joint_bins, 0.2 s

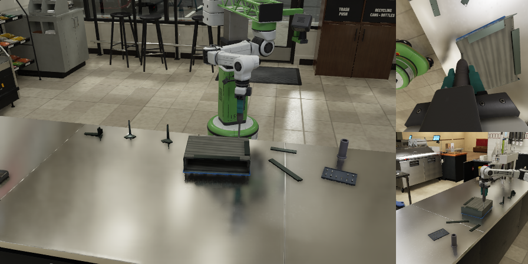R joints 79 89 -83 102 91 -97 -31, 778 -322 237, 0 0 -100, 81 -59 0, 33. Torso joints 382. Base. Camera 2322 -1020 965, -85 26 -45, 30 95 -1

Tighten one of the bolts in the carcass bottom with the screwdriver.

128 127 127 128 127 128 128 3 128 128 128 128
